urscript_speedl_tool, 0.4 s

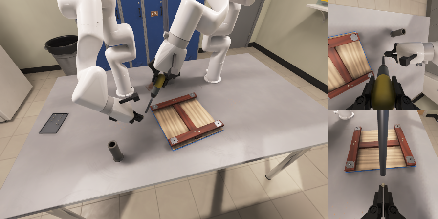R -137 530 478, 65 73 21, 31 0 -95, 2. L -22 346 515, -40 91 -12, -90 -41 -10, 34. Camera 658, -1 71 71, 100 2 0

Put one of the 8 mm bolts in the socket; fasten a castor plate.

speedl(in_tool([0.011, 0.002, 0.009, 0.00, 0.00, 0.00]), a=5) # right
rq_move(254) # right
speedl(in_tool([0.000, 0.000, 0.000, 0.00, 0.00, 0.00]), a=5) # left
rq_move(255) # left
